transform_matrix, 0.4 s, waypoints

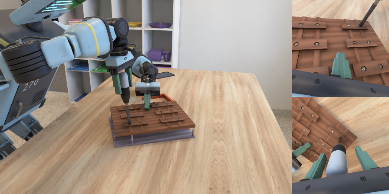R 542 -88 977, 11 1 -99, -19 -98 -3, 70. L 587 67 832, 16 -81 -56, -98 -18 -3, 0. Base. Camera 837 -894 1286, -24 90 -38, 97 25 -1
right matrix: 0.975 -0.194 0.106 0.542 -0.197 -0.980 0.014 -0.088 0.102 -0.034 -0.994 0.977; gripper: 0.070
left matrix: 0.079 -0.984 0.161 0.587 -0.555 -0.177 -0.813 0.067 0.828 -0.025 -0.560 0.832; gripper: 0.000
base: 0.000 0.000 0.000

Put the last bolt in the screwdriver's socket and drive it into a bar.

right matrix: 0.973 -0.207 0.099 0.544 -0.206 -0.978 -0.022 -0.083 0.101 0.001 -0.995 0.992
left matrix: 0.099 -0.985 0.143 0.585 -0.593 -0.174 -0.786 0.068 0.799 -0.007 -0.601 0.835
